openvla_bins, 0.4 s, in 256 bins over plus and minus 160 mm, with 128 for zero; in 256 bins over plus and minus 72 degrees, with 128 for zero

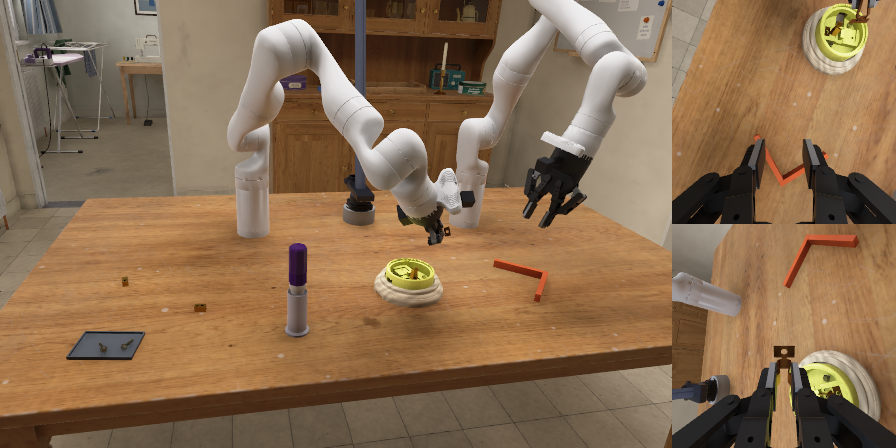R 218 7 1038, 40 36 84, 8 90 -43, 12. L 440 -24 1041, -38 87 32, -53 -49 70, 36. Camera 578, 4 -92 -39

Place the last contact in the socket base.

117 132 141 96 87 97 0 159 135 136 128 128 128 108
